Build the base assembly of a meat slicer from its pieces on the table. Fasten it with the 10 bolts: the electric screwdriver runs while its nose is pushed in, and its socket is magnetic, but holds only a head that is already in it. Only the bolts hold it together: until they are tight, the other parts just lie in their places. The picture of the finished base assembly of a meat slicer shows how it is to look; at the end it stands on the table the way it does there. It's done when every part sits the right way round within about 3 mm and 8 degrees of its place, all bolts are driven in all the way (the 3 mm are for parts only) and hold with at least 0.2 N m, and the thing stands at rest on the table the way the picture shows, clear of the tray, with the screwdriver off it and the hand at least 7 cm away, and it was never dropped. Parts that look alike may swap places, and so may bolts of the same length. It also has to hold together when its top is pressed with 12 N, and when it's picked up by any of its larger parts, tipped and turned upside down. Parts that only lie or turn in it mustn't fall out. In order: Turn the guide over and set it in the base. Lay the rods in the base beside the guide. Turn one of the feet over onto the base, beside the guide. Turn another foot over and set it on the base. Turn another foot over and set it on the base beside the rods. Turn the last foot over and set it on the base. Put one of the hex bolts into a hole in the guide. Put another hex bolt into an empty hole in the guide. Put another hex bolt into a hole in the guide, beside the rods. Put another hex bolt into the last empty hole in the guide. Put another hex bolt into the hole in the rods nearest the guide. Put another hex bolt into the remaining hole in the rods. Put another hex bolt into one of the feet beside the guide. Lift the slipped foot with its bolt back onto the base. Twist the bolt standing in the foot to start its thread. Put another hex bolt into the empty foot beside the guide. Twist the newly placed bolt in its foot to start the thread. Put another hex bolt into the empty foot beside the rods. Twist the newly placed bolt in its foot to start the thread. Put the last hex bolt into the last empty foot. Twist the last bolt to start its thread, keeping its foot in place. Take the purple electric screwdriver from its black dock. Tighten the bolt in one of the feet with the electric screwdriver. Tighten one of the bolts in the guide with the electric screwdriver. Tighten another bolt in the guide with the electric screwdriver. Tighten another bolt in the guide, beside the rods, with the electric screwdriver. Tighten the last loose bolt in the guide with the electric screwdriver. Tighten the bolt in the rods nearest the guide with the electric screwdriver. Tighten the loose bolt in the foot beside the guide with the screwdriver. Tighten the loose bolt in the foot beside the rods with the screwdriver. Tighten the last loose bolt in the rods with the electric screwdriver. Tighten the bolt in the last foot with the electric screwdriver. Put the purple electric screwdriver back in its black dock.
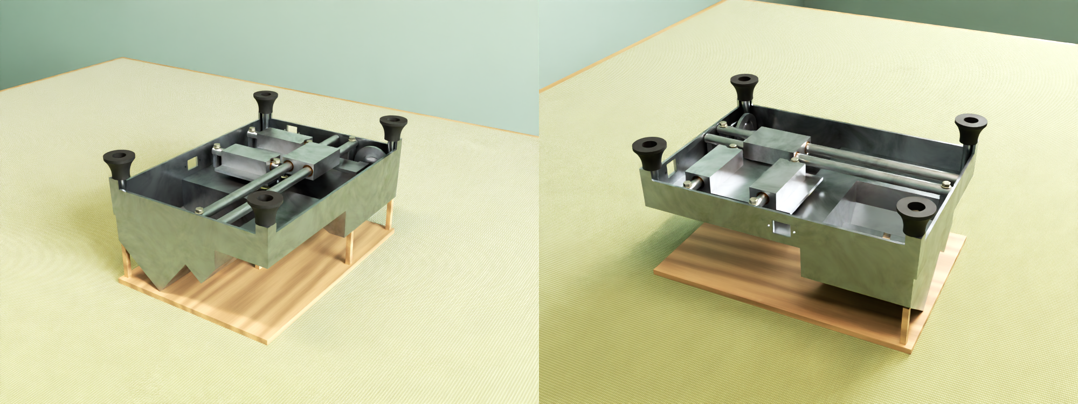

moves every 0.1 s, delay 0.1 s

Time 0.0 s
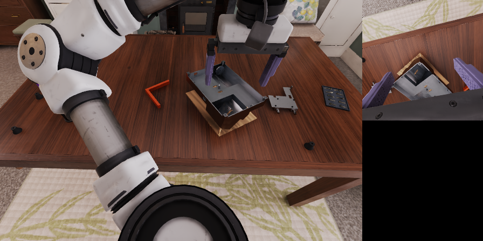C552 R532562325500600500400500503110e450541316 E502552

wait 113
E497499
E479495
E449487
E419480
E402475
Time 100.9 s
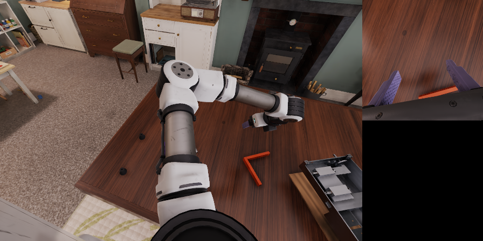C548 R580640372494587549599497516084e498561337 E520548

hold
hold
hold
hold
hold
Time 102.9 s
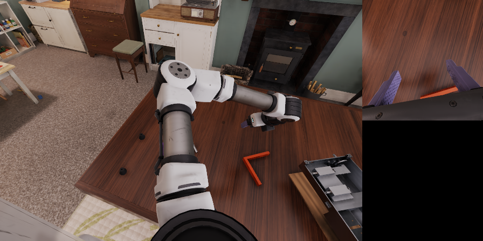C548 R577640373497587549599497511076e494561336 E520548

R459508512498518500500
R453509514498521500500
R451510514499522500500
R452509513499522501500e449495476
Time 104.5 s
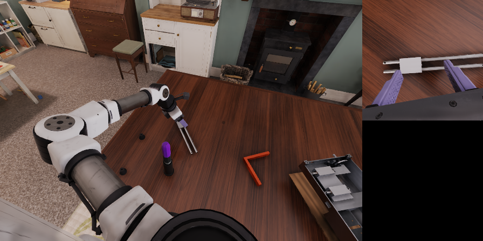C548 R497656393539591516540499408076e437577305 E520548

R487503504500507501500
hold
hold
hold
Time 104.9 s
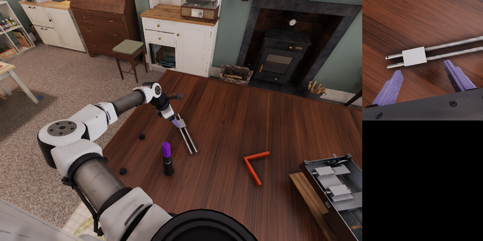C548 R495657394539591515536499407076e437579305 E520548

hold
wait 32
R500501500
R501503502501501498500
R504506504502501496500
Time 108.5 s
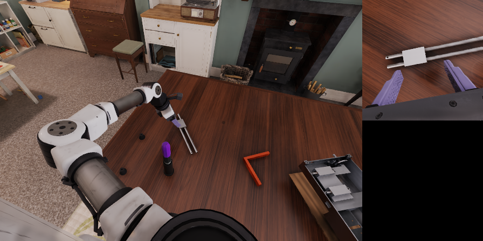C548 R495657394540590515535500406076e437580305 E520548

R507511508503500492500
R510516511505500488500
R512520514506501485500
R513520514506501484500
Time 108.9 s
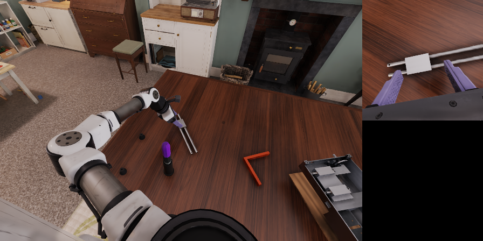C548 R499663399554582520534500406076e438593304 E520548

R511520511505500487500
R508519508504500491500
R504517504502500495500
R501514501501500498500
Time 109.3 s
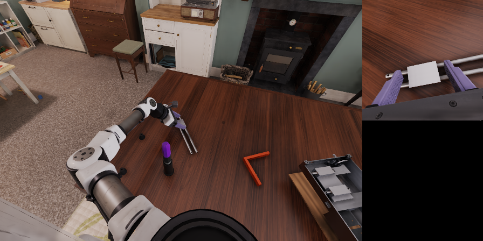C548 R502671402566572524534500406076e442606304 E520548

R500510500
R500506500
hold
hold
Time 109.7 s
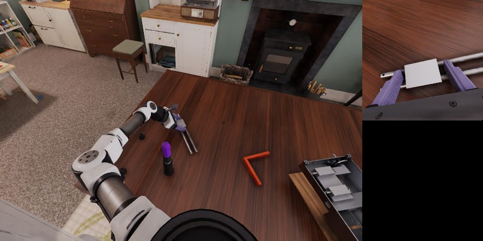C548 R502674402566571524534500406076e443608304 E520548

R500500500500500500472
hold
hold
hold
hold
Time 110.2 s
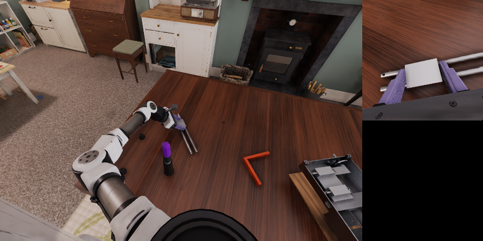C548 R502674403566571524534500406059e443608304 E520548

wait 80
E498500
E481500
E452500
E417500
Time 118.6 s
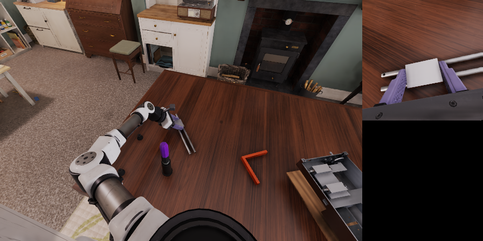C548 R491674402564571529540500408059e438608299 E516548

E387500
E368500
E363500
E373500
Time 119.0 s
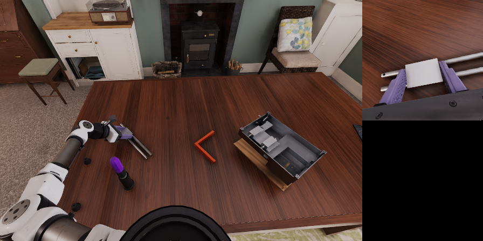C548 R398674368537571559584500446059e411608253 E482548

E397500
E432500
hold
hold
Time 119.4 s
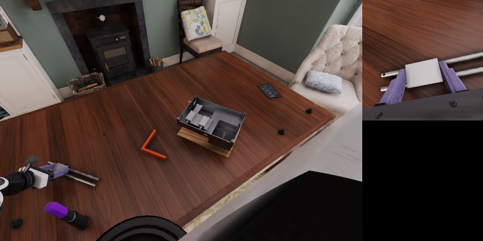C548 R364674332519571567596500472059e409608226 E466548

hold
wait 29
R500499500
R500497501
R501491501
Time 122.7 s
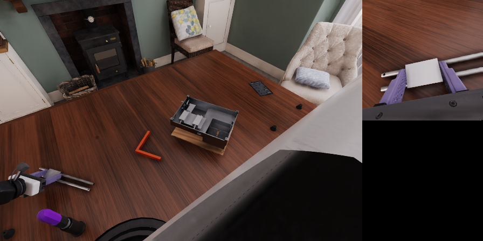C548 R362674330518571568597500474059e409608225 E465548

R502483502
R508477503
R519476508501501499500
R530478513
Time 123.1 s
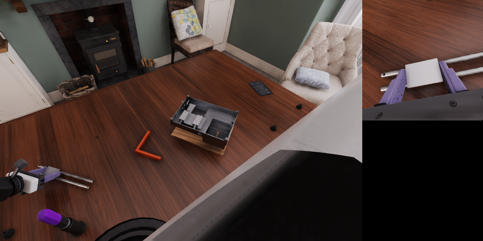C548 R366666332518571568596500474059e408603222 E465548

R538480518500502499500
R543481520
R545482520500502499500
R545482519
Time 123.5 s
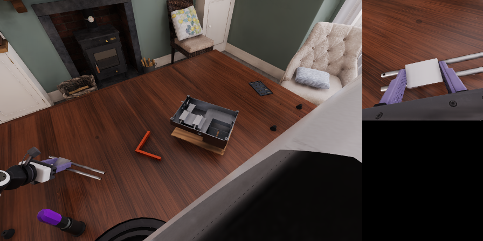C548 R381660339520571567596500472059e407596220 E465548

R544481519500502499500
R543481520
R543481521500502500500
R544481522500503500500
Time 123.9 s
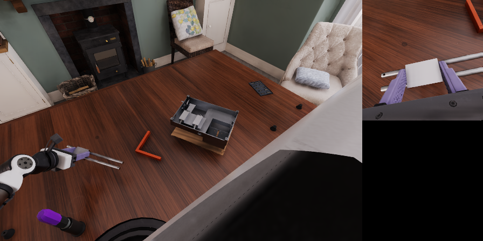C548 R400652348521572567595500470059e404587224 E465548

R545480522
R545480522500502499500
R545481521
R544482521500502499500
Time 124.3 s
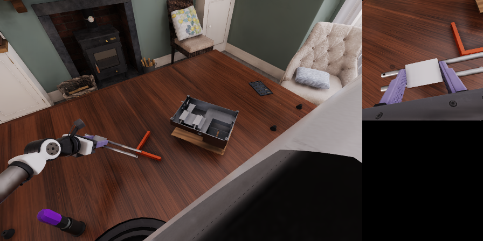C548 R419644358523572566594500467059e402575234 E465548

R545483521500502499500
R545484521500502499500
R546487521501502499500
R546491521500502499500
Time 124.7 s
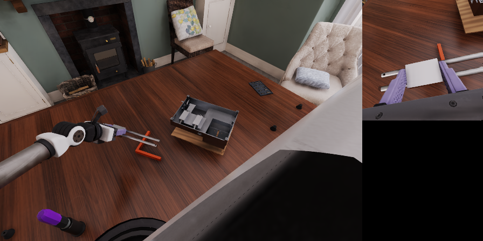C548 R438638367525572565594500465059e402566248 E465548

R547495522500502499500
R548497522
R548499521500502500500
R547499520
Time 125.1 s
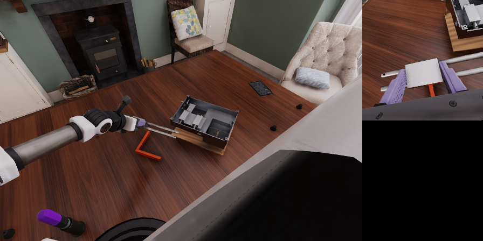C548 R458637377526572565593499463059e403568264 E465548

R547498520500502499500
R547498520500502499500
R546499521500502499500
R546499522500502499500e518511542
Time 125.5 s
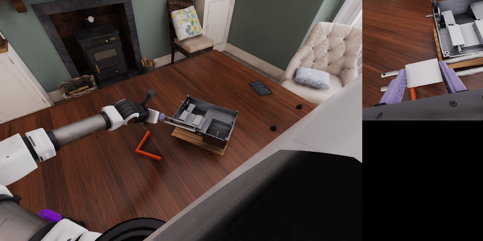C548 R481637387528572563591499460059e408574282 E465548

R547500522
R548500522501502499500e524509542
R547502522500502499500
R546501522500502500500
